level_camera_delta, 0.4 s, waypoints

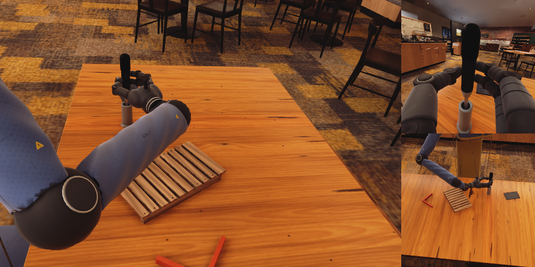R -204 520 998, -60 0 80, 80 0 60, 23, tips 0 -23 175, 15 23 177, -15 22 177. Base. Camera 708, 6 58 81, 100 -10 0

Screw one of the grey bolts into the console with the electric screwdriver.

R500459500499500499485t500520492i500486496m500484495 B500500500
